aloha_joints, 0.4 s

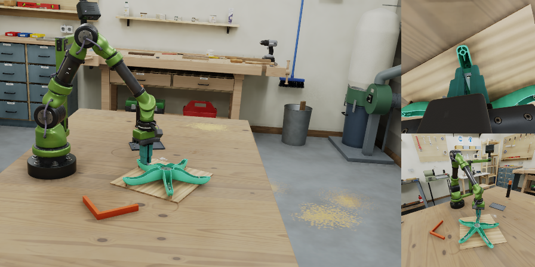R joints 3 20 13 123 -19 43 -133, 336 50 49, 0 0 -100, 68 74 0, 11. Camera 527 -1404 626, 1 95 -30, 100 2 7
[0.045, 0.353, 0.220, 2.154, -0.323, 0.748, -2.326, 0.12]

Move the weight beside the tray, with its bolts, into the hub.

[0.045, 0.353, 0.220, 2.154, -0.323, 0.748, -2.326, 0.28]
